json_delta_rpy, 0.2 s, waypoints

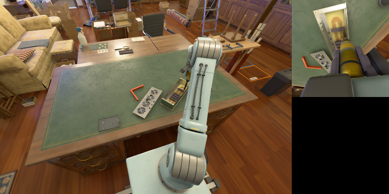R 589 -350 950, 0 1 -100, -81 -59 0, 33. Base. Camera 14 161 1524, 62 -20 -76, -30 -95 0

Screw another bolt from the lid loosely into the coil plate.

{"arm": {"position": {"x": -1.2, "y": -0.6, "z": -6.0}, "rotation": {"roll": -0.6, "pitch": 0.6, "yaw": 0.0}, "grip": 0.00}, "base": {"forward": 0.0, "left": 0.7, "turn_left": 0.0}}
